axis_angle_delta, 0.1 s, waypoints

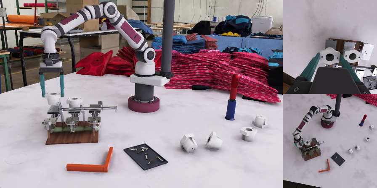R 423 -230 154, 1 0 -100, -56 83 -1, 63. Camera 1215 547 495, -87 -40 -30, -43 90 3

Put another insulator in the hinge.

position: 0.0 0.1 -2.1; gripper: 5.0
